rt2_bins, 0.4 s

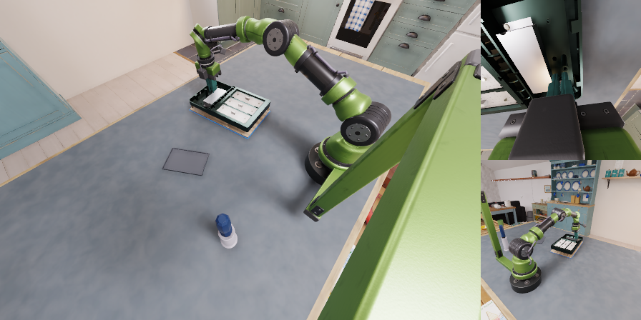R 596 3 50, 2 -11 -99, 99 15 0, 6. Camera 27 448 533, 36 -41 -84, -75 -67 0

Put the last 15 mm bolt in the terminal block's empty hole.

0 128 127 129 128 128 128 254
